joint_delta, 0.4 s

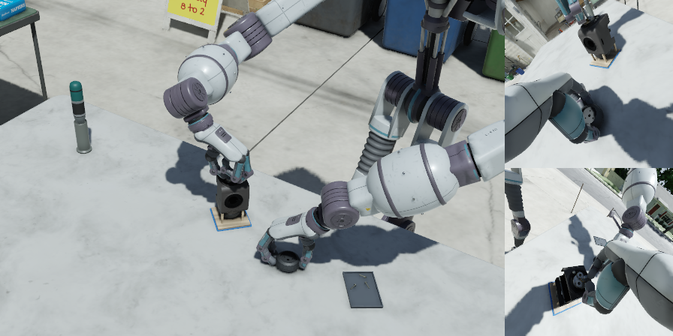R joints 58 22 -50 71 84 -88 -78, 689 -48 142, 0 0 -100, -39 92 0, 0, tips 24 43 133, 27 72 135, 8 56 79. L joints 80 44 -109 85 92 -25 -21, 672 175 25, -3 3 -100, -56 83 4, 55, tips 21 -19 154, 34 -94 155, 9 -94 154. Torso joints 564. Base. Camera 1482 913 1112, -54 -59 -60, -76 64 5

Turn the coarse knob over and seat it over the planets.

R497502500502499502499499t500506498i501495497m500500500 L500500500500499500501485t501490499i499504499m500504499 B500500500
